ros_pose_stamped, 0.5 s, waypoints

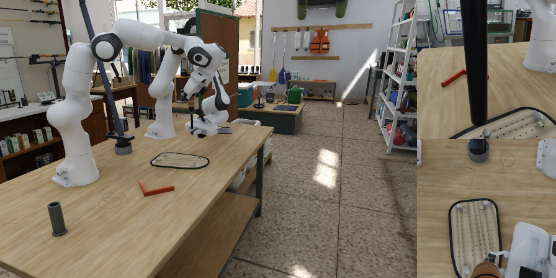R 448 46 358, -58 -1 -82, -2 100 0, 33. L 444 61 157, -25 -96 -14, -97 26 0, 2. Camera 1134 -1221 605, -40 86 -32, 91 42 -2
right_pose: {position: {x: 0.4477, y: 0.0460, z: 0.3582}, orientation: {x: 0.010, y: -0.953, z: 0.003, w: 0.303}}
right_gripper: {position: 0.0328}
left_pose: {position: {x: 0.4440, y: 0.0608, z: 0.1570}, orientation: {x: 0.461, y: -0.598, z: 0.399, w: 0.520}}
left_gripper: {position: 0.0019}

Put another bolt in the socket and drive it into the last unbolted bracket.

right_pose: {position: {x: 0.4438, y: 0.0498, z: 0.3474}, orientation: {x: 0.010, y: -0.953, z: 0.004, w: 0.302}}
right_gripper: {position: 0.0228}
left_pose: {position: {x: 0.4441, y: 0.0607, z: 0.1580}, orientation: {x: 0.461, y: -0.598, z: 0.399, w: 0.520}}
left_gripper: {position: 0.0039}
